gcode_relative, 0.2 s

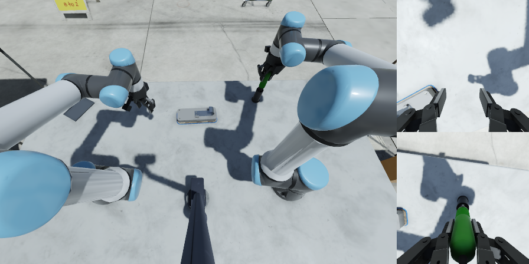R 553 -355 187, 2 0 -100, 13 -99 0, 31. L 400 245 157, 0 0 -100, 46 89 0, 61. Camera -96 -1 845, 46 -1 -89, -2 -100 0

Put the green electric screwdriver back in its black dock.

T1 G91 G1 X0.2 Y-0.1 Z-3.5 A0.0 B0.0 C0.0 S21.4
